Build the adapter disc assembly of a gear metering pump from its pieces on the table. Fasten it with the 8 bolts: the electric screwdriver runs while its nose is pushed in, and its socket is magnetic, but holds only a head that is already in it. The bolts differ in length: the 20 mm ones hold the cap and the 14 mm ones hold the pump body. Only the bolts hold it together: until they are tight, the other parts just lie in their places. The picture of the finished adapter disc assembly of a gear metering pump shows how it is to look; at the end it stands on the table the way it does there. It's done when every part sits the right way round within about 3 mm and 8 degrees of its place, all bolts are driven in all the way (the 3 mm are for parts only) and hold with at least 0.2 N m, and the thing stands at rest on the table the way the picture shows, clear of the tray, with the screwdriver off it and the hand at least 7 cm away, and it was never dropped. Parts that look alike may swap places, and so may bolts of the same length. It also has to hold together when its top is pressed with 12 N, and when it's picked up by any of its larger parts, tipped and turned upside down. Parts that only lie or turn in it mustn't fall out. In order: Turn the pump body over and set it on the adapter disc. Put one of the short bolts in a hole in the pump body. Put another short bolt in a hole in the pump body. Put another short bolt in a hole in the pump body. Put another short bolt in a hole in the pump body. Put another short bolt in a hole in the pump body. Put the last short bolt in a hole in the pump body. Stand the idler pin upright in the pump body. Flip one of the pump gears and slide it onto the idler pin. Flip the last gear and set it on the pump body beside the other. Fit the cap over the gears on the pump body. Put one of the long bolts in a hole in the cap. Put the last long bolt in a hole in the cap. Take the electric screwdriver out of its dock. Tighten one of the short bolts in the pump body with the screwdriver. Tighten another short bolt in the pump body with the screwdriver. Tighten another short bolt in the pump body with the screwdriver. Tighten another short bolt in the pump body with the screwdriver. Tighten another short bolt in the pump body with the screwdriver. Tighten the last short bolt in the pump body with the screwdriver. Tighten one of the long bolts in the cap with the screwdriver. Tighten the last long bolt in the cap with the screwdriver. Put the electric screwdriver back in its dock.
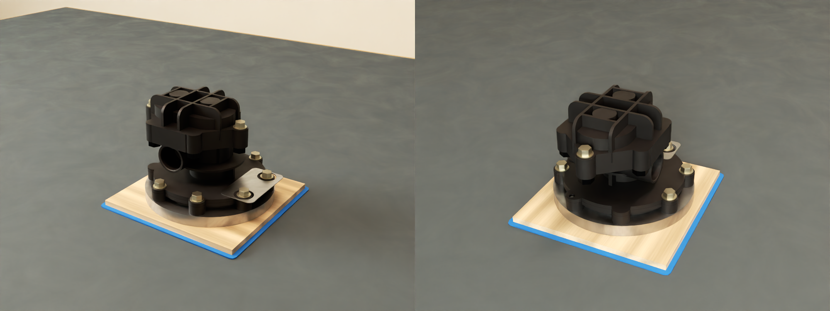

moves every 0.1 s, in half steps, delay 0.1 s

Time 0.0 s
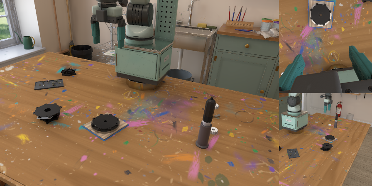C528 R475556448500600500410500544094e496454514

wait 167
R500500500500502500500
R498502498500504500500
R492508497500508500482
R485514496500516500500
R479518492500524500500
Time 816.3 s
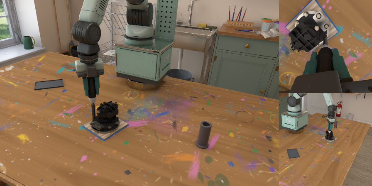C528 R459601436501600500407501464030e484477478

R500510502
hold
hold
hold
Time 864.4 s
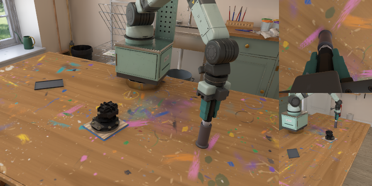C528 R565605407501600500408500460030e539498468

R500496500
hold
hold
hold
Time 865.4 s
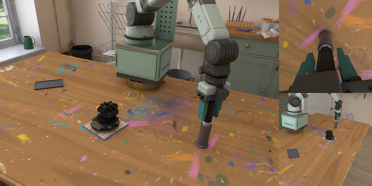C528 R565605408500600500408500460054e540498468

hold
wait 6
R500498500
R500492500
R500484500
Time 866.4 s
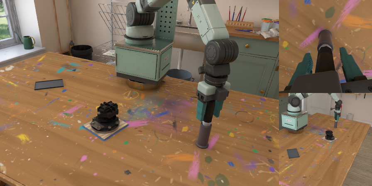C528 R565605408500600500408500460058e539498468

R500474500
R500466500
R500460500
R500450500
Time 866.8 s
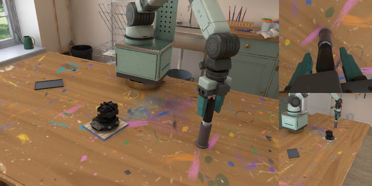C528 R565600408501600500408500460058e539495469

R500444500
R500442500
R500446498
R500452498
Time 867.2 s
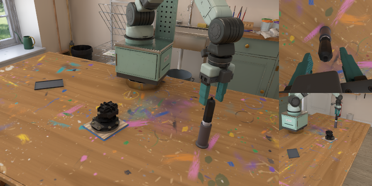C528 R565588408500600500408500460058e537489473

R500464500
R500476500
R500488500
hold
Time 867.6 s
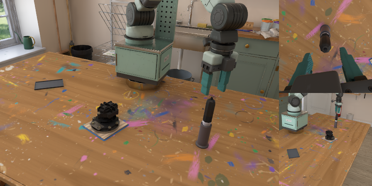C528 R565580407501600500408500460058e536485475

hold
hold
hold
hold
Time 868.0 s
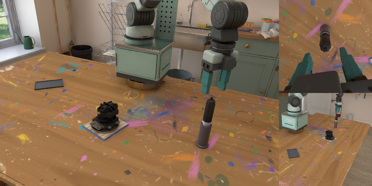C528 R565579408500600500408500460058e536485475

hold
hold
hold
hold
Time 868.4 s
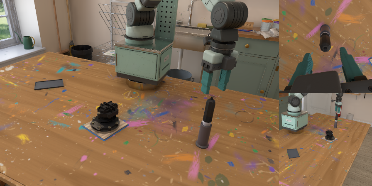C528 R565579408500600500408500460058e536485475

done
